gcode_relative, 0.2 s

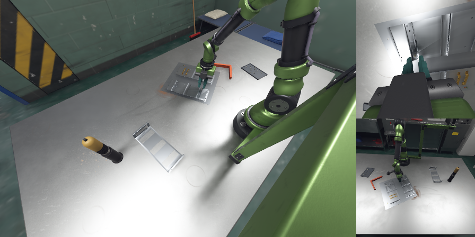R 341 -9 35, -1 2 -100, 89 45 0, 18. Camera 31 455 531, 39 -35 -85, -66 -75 0

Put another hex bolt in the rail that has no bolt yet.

G91 G1 X-0.9 Y-0.5 Z0.3 A0.0 B0.0 C0.0 S25.8
